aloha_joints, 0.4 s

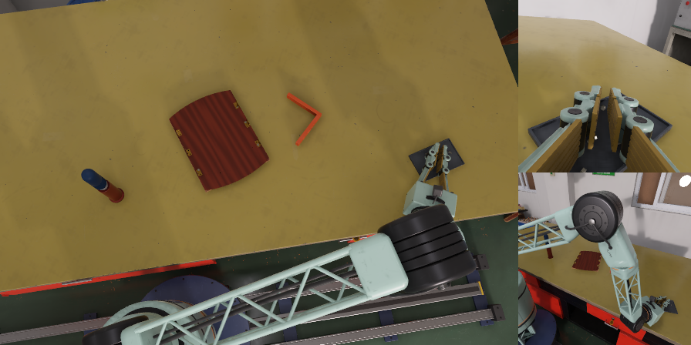R joints 78 62 101 126 64 14, 470 -916 28, 84 -48 -27, -49 -87 0, 11. Torso joints 25. Base. Camera 107 -308 1235, 30 -3 -95, -14 -99 -1
[1.367, 1.083, 1.768, 2.208, 1.114, 0.236, 0.06, 0.025, 0.000, 0.000, 0.000]

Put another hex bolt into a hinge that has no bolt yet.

[1.364, 1.087, 1.762, 2.211, 1.112, 0.237, 0.06, 0.025, 0.000, 0.000, 0.000]
